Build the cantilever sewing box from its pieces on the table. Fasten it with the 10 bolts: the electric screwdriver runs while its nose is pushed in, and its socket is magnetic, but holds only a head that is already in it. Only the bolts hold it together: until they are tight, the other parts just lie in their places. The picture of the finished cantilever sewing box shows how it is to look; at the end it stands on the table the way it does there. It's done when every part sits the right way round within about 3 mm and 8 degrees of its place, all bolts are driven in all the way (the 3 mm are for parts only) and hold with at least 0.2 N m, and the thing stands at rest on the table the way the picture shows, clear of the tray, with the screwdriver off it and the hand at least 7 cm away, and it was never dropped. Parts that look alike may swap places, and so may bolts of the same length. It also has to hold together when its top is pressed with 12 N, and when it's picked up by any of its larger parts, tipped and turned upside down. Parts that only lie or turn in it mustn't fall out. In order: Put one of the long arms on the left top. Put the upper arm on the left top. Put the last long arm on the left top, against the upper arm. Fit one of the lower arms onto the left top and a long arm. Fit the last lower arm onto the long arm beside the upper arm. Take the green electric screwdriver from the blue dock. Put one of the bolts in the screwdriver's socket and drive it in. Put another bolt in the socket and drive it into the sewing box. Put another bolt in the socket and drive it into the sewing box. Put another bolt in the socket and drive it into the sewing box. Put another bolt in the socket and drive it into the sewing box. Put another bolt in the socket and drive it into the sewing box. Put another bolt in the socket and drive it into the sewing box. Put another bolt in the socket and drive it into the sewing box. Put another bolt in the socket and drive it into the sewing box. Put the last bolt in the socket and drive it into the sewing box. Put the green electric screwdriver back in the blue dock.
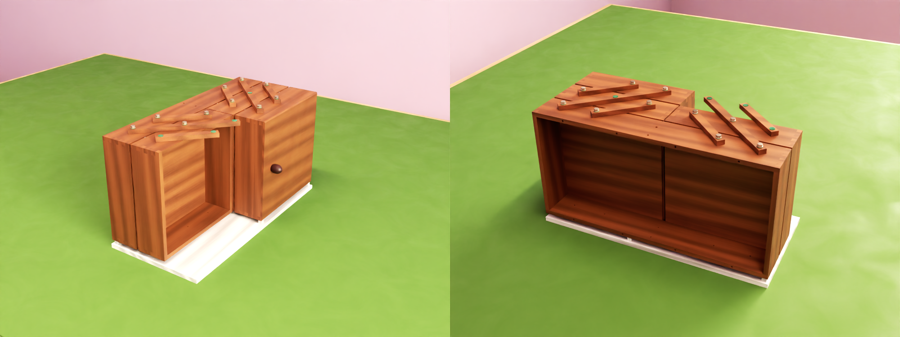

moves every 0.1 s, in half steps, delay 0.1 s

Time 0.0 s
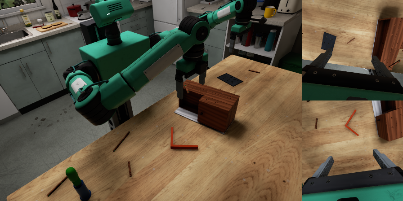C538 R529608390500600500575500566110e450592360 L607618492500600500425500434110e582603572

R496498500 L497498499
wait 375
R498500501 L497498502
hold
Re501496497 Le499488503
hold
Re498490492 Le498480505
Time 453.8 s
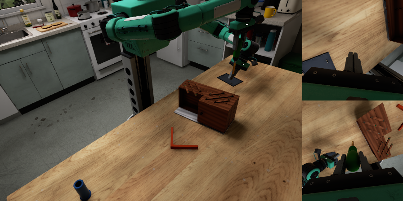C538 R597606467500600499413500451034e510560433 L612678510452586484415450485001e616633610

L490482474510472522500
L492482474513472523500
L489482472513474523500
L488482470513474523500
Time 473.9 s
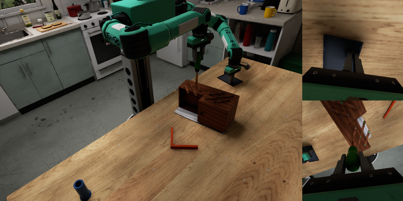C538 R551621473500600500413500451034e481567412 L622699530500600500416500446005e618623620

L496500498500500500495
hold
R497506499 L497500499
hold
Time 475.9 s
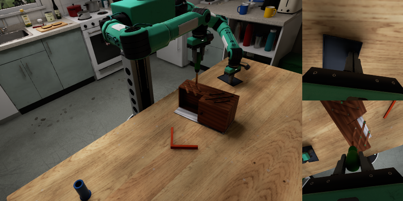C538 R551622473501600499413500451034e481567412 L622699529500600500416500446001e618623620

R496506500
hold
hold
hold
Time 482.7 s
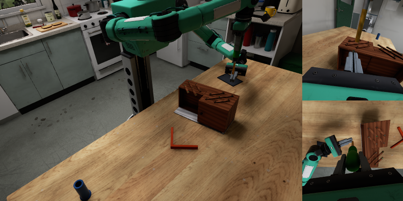C538 R597606467500600500440500420034e510561433 L597652466453514413412500548001e604649606

R497496499
hold
hold
hold
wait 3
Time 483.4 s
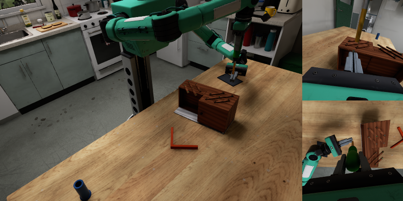C538 R597606467500600500440500420034e510561433 L597652466452514413412500548001e604649605

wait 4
R497502502
R498510501
R498520501
R500526500
R498524501
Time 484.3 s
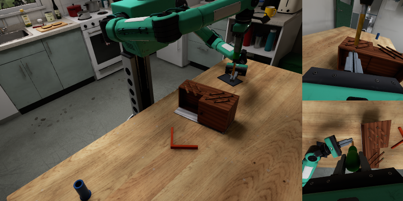C538 R597609467500600500440500420034e510563433 L597652466452514413412500548001e604649605

R497516499 L497496502
R496510500 Le504494500
R496508500
R496508500
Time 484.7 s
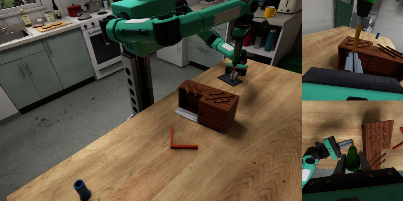C538 R597613467500600500440500420034e510565432 L597652466452514413412500548001e605648606

hold
R496506500
R496508500 L497492499
hold
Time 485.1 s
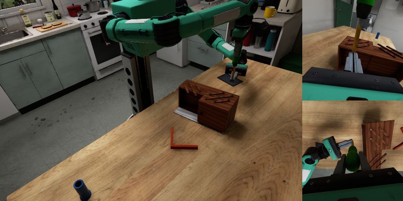C538 R597614467501600500440500420034e510565432 L597652466452514413412500548001e605648606

R495508503
hold
R497508502
R497504502
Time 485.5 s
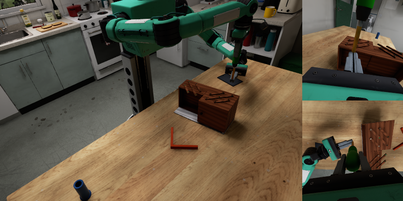C538 R597615467501600499440500420034e510565432 L597652466452514413413500548001e605648605

R497500502
R497496499
R497494499
R496494500
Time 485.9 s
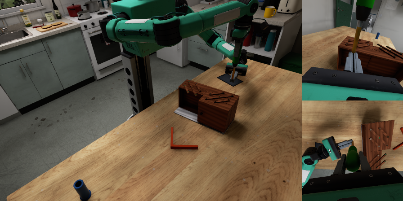C538 R597614467500600499440500420034e511565432 L597652466452514413412500548001e605648605

hold
hold
hold
hold
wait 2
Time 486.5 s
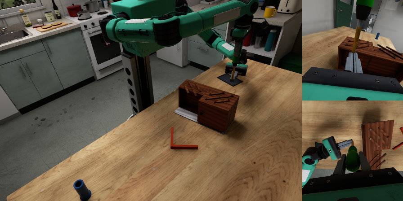C538 R597614467500600500440500420034e510565432 L597652466452514413412500548000e605648605

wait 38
L497498499500500500514
L497498499500500500511
hold
hold
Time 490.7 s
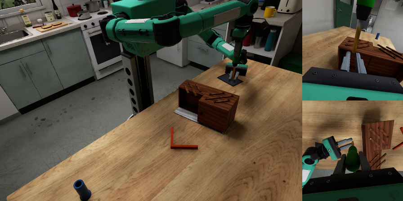C538 R597614467500600500440500420034e510565432 L597652466452514413412500548013e605648605

R498492501 L498498505
R497482502 L501498513
R497472502 L507494524504500495500
R496464500 L513490539515500489500
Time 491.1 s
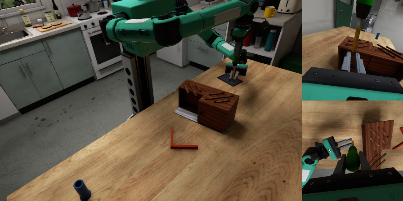C538 R597613467500600500440500420034e511564432 L597652467452514413412500548011e605648606

R488466500 L515488547525502483500
R469476506 L512488546530504481500
R447490512 L508488539532504480500
R425502517 L506486535531504478500
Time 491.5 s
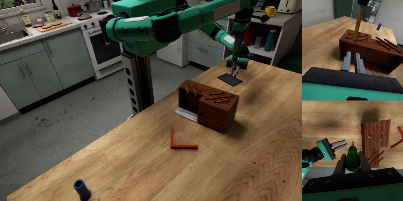C538 R595607467500600499440500420034e509561431 L601650476454532417413502549011e613635614

R411510521 L508486535531504478500
R398514528 L508488535532504480500
R391514532 L508488535532504480500
R387512532 L509488536532506480500
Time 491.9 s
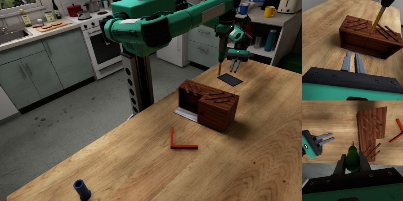C538 R577609472501600499440500420034e498562422 L603648484459557429415503552011e620622616

R385508528 L508486539532506480500
R389506526 L507486537530504481500
R401506524 L507486537531504478500
R420506520 L509486541531504478500
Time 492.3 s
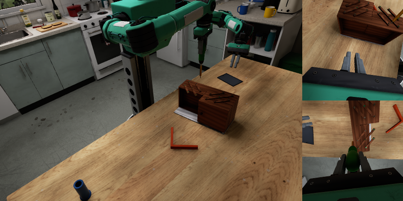C538 R554612478501600500440500420034e486563415 L605645492467577446417503556011e624614614

R442508515 L511484540532504480500
R466512510 L510484538532504480500
R487512505 L511482535532504480500
L512484537532504480500
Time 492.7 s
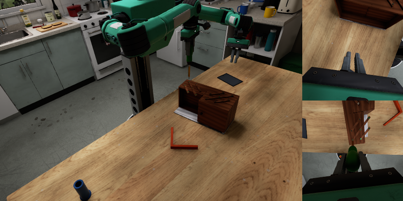C538 R541614481501600500440500420034e480564412 L608642500479592466419503559011e627609610

L512482541532504480500
R496498500 L510482542530504481500
L506482535529504482500
L503486526522504485500
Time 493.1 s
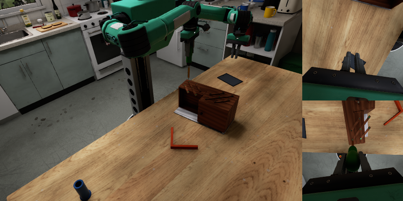C538 R541615481500600500440500420034e480564412 L611639509493599489421501561011e630605604

L500490516513502490500
hold
L497496502
hold
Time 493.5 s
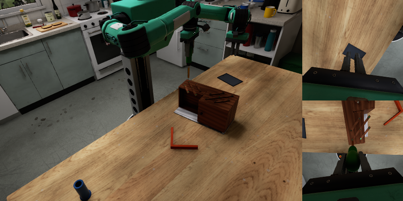C538 R541615481500600500440500420034e480564412 L612637513500600500422500562011e630604601

hold
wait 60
R500500500 L498502504500498500489
R502506496 L497510511500494500500
R502512495 L498524522500484500500
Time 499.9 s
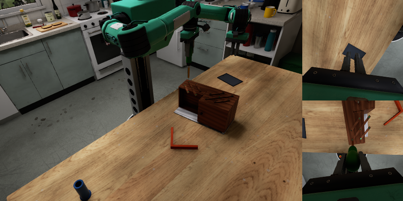C538 R541616481500600500440500420034e480564412 L612637513500600500422500562011e630604601

R499514498 L501540534502474499500e492498539
R497512502 L501550543500468500500
R497508502 L502554547500464500500
R497506499 L501554550500464500500
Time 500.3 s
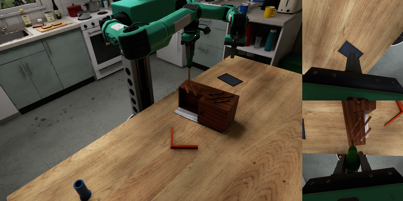C538 R542619481500600500440500420034e480566411 L613646519500600500412500548000e629604610

R497504499 L503554554500464500500
L502554556500464500500
R496500500 L498554554500464500500
L499556551500462500500
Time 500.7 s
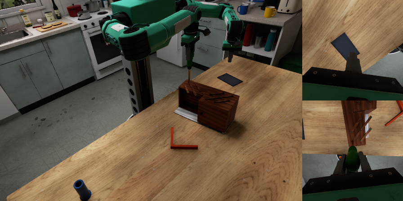C538 R542620481500600500440500420034e480567411 L614658530500600500403500522000e624602623

L498556549500462500500
R497498499 L500554548499464498500
L501554550502464499500
L499554551500464500500
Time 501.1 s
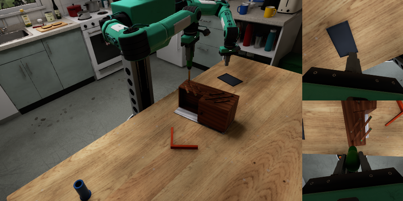C538 R542621481500600500440500420034e480567411 L614670541500600500400500495000e620599633

L498552549500464500500
L497554548500464500500
L501560546500462500500
L502562540500466500500
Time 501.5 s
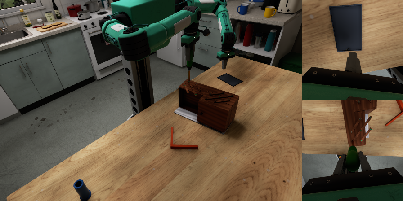C538 R542621481500600500440500420034e480567411 L614683552500600500405500468000e617596639

L502558531500476500500
L500548521499486498500
L499532510499494498500
R496498500 L497518502
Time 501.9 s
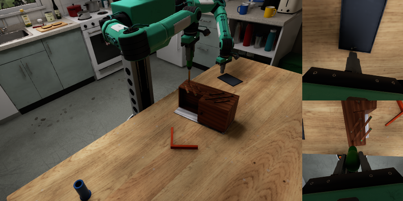C538 R542621481500600500440500420034e480567411 L615696559500600500413500450000e616597641

hold
hold
L498500501
hold
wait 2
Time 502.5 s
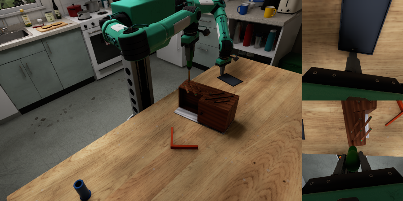C538 R542621481501600500440500420034e480567411 L615698559500600499414500450000e616598641

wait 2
R497504499 L501498497
R497508499 L502498495
R496510500 L503498494
R496510500 L504498491
L506498490
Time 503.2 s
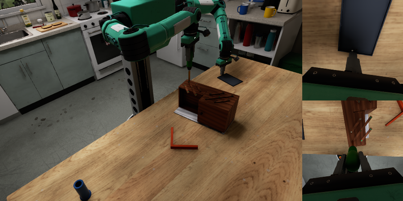C538 R542621481501600500440500420034e480568411 L616698558500600500414500450000e616598640

L507498487
L505498488
L504498486
R496506500 L505498488
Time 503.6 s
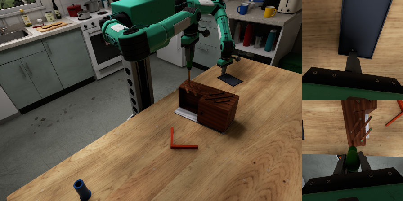C538 R542622481501600500440500420034e480568411 L617698556500600500414500450000e617600639

L506498490
L504498491
L503496489
R497506502 L502496492
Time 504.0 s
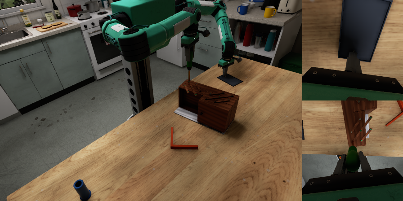C538 R542622481501600500440500420034e480568411 L619698554500600500414500450000e617602637

L502496495
hold
R496506500
hold
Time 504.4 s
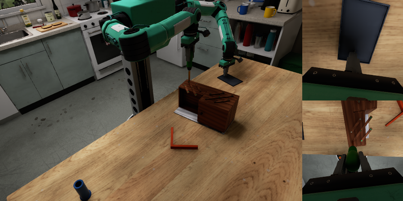C538 R542622481501600499440500420034e480568411 L619697552500600499414500450000e617602637

hold
R496506500
hold
R497506499
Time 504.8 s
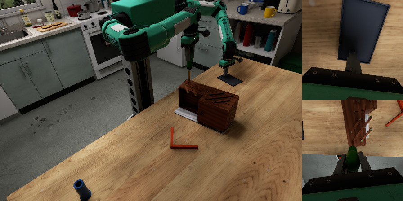C538 R542622481501600500440500420034e480568411 L619697552500600499414500450000e617602637

hold
R497506502
hold
hold
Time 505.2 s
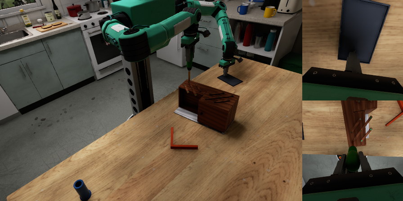C538 R542622481501600500440500420034e480568411 L619697552500600500414500450000e617602637

hold
hold
R497506502
R497508502
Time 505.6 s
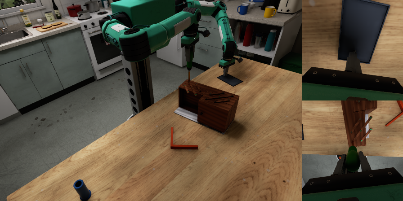C538 R542622481501600499440500420034e480568411 L619697552500600500414500450000e617602637

hold
hold
R497506499
hold
